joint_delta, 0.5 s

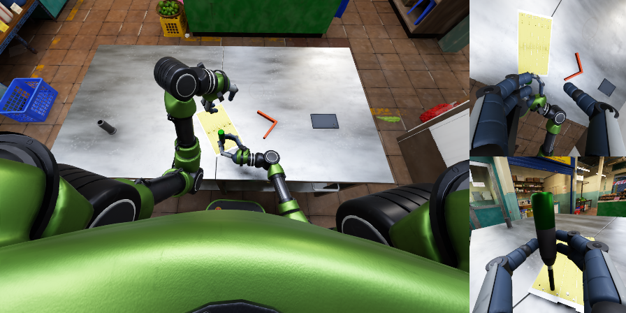R joints -17 -14 97 94 -74 -9, 433 76 887, 63 77 2, 77 -63 -1, 23, tips 0 -21 145, 12 19 146, -12 19 146. L joints -14 17 143 29 -108 152, 475 71 1101, 30 -8 -95, 48 -85 22, 49, tips 0 34 145, 12 -33 147, -12 -32 146. Torso joints 597. Base. Camera 88 3 1577, 36 2 -93, 6 -100 0

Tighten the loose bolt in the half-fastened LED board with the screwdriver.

R500500500500500500485t500521491i500483493m500484494 L500484489501499502501t500500500i500499500m500500500 B500500500
